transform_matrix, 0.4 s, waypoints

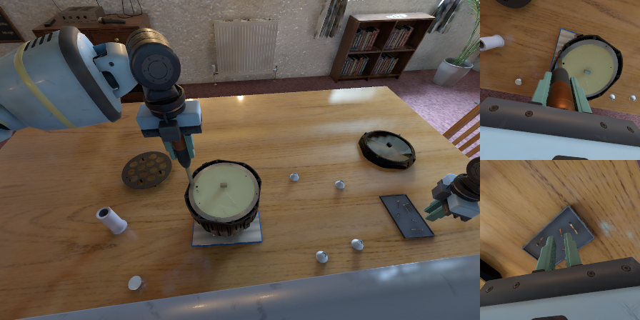R 354 -607 65, -1 0 -100, -85 52 1, 16. L 482 83 285, 1 0 -100, 0 -100 0, 30. Base. Camera 147 -10 628, 65 -8 -75, -12 -99 0
right matrix: -0.524 -0.851 -0.005 0.354 -0.851 0.524 0.002 -0.607 0.001 0.005 -1.000 0.065; gripper: 0.016
left matrix: 1.000 -0.004 0.006 0.482 -0.004 -1.000 -0.002 0.083 0.006 0.002 -1.000 0.285; gripper: 0.030
base: 0.000 0.000 0.000

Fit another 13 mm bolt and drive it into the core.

right matrix: -0.525 -0.851 -0.005 0.354 -0.851 0.525 0.002 -0.607 0.001 0.005 -1.000 0.065
left matrix: 1.000 -0.004 0.005 0.482 -0.004 -1.000 -0.004 0.083 0.005 0.004 -1.000 0.279; gripper: 0.000
